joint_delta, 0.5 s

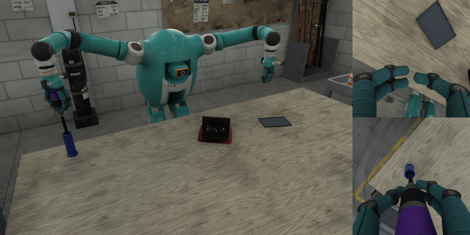R joints 80 117 -65 76 113 -89 -65, 375 -648 238, 2 3 -100, 67 74 3, 21, tips 0 -20 145, 12 16 146, -12 19 146. L joints 69 99 -39 109 -79 92 -28, 436 405 183, 0 0 -100, 49 -87 0, 7, tips 0 13 130, 12 -11 131, -12 -12 131. Torso joints 413. Base. Camera 1409 -568 664, -81 35 -47, 41 91 -3

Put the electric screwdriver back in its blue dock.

R458501444536529602498485t500529485i500478490m500473487 L499501500500500499500501t500500500i500500500m500500500
